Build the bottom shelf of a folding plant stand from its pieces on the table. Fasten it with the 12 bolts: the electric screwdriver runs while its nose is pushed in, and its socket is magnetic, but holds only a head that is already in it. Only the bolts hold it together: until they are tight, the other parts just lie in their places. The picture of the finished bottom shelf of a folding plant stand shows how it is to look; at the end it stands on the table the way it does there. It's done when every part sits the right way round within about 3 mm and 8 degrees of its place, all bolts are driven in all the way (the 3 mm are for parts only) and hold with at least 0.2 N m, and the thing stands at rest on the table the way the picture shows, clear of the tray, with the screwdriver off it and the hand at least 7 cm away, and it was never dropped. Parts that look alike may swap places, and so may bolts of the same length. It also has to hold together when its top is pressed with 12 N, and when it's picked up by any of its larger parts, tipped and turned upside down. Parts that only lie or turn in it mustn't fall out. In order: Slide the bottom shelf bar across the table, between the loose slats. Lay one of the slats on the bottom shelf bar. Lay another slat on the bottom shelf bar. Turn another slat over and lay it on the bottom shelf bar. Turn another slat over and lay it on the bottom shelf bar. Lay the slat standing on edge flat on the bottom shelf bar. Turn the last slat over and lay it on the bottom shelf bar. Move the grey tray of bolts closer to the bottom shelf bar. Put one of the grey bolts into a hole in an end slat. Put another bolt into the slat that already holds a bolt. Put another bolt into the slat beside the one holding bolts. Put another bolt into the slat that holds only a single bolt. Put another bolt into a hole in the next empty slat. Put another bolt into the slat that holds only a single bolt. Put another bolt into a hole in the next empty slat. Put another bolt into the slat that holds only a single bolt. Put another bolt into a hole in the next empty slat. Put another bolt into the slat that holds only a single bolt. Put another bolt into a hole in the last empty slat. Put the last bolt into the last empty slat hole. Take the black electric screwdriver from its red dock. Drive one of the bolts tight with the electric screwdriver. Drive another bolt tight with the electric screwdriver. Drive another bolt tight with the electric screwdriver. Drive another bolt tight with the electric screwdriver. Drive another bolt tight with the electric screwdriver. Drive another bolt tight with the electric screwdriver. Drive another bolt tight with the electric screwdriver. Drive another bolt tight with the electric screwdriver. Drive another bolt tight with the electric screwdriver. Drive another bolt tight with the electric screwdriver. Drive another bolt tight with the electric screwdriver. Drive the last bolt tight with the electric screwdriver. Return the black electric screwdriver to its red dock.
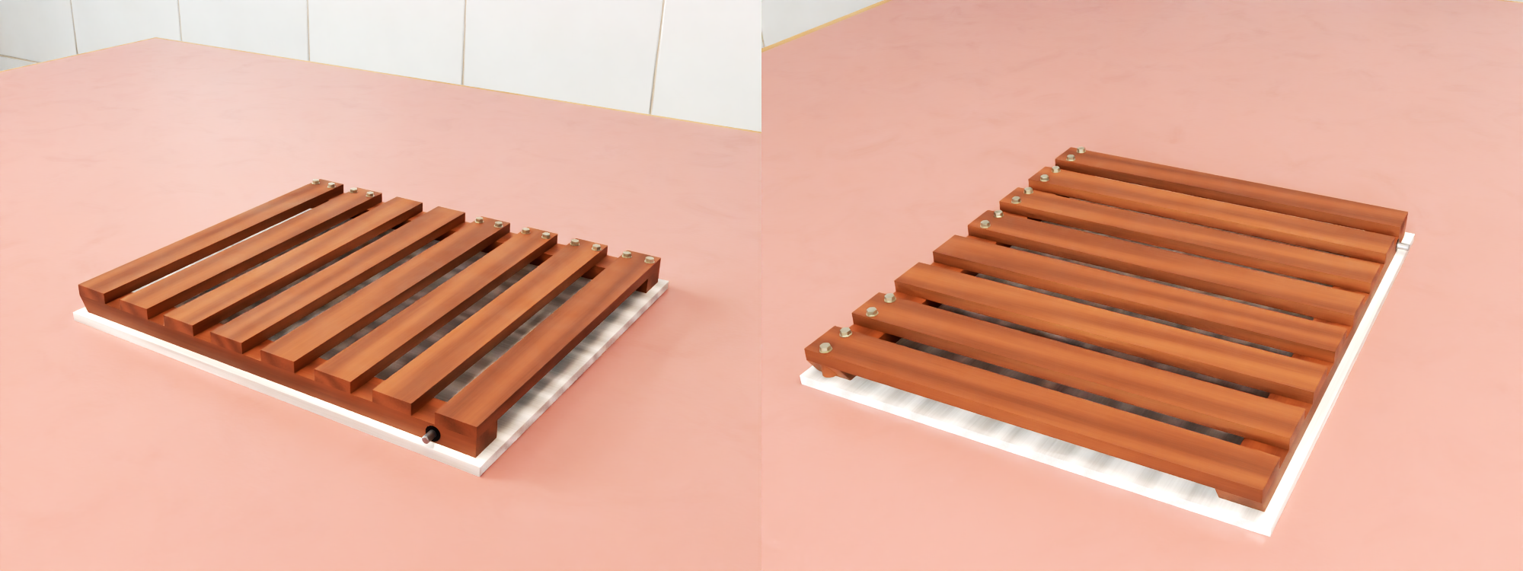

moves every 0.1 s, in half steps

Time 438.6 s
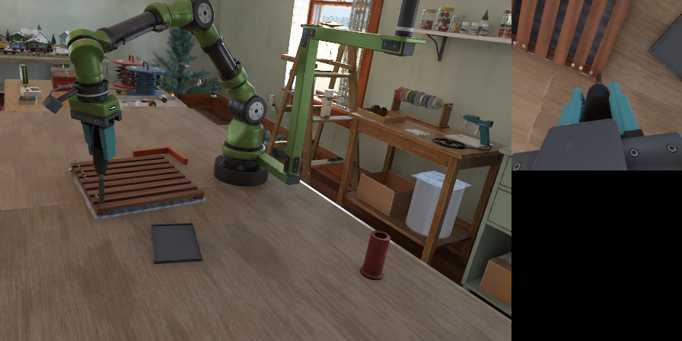C521 R422578464507599515590500457032e461501517

R499504501
R500502503
R500504503
R500504503
R500506503
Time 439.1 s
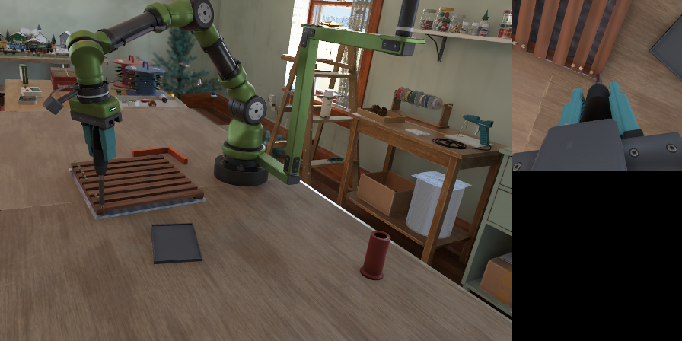C521 R422578464507599515590500457032e461501517

R500508503
R499510501
R499510501
R500512503
hold
